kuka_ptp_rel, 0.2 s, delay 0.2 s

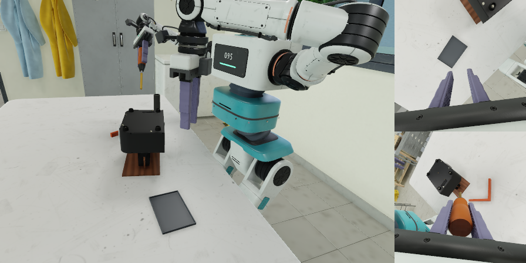R joints 103 101 -80 97 -47 95 -2, 347 -418 1082, 25 66 -71, 25 -75 -62, 36. L joints 122 50 -103 106 -67 95 5, 420 231 1037, 0 0 -100, -77 -64 0, 34. Torso joints 327. Base. Camera 676 717 1257, -46 -79 -41, -88 48 6

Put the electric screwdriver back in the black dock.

R: PTP_REL {A1 0.99, A2 1.36, A3 2.26, A4 1.80, A5 -7.97, A6 7.11, A7 -1.07}
R: GRIP(0.4)
L: PTP_REL {A1 0.15, A2 -0.03, A3 0.10, A4 -0.15, A5 0.16, A6 0.21, A7 -0.07}
SET_torso({t1 -1.8})
